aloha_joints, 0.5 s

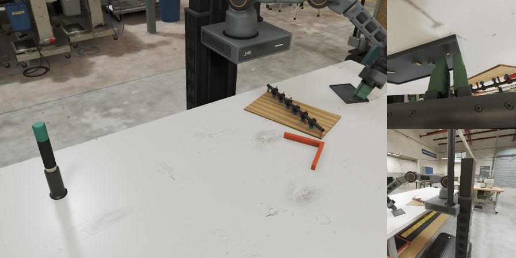R joints -32 76 51 -22 74 157, 554 229 30, -10 -47 -88, 91 -41 12, 9. Torso joints 525. Base. Camera 1317 -970 732, -71 41 -57, 50 86 -1
[-0.555, 1.328, 0.892, -0.377, 1.296, 2.746, 0.10, 0.525, 0.000, 0.000, 0.000]

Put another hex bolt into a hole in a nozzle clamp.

[-0.557, 1.340, 0.885, -0.381, 1.289, 2.741, 0.10, 0.525, 0.000, 0.000, 0.000]
